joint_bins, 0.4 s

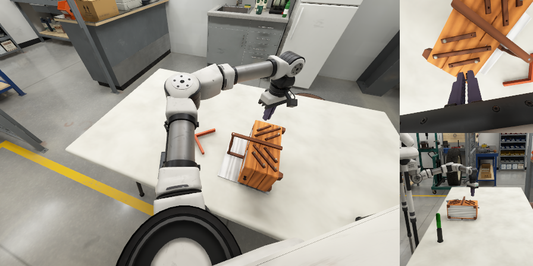R joints 6 101 90 82 78 92 84, 627 -430 221, -3 0 -100, -14 99 1, 6. Torso joints 639. Base. Head -16 49. Camera 245 -21 667, 63 -18 -76, -27 -96 0

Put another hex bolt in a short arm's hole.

143 124 134 115 135 125 130 7 128 128 128 128 128 128
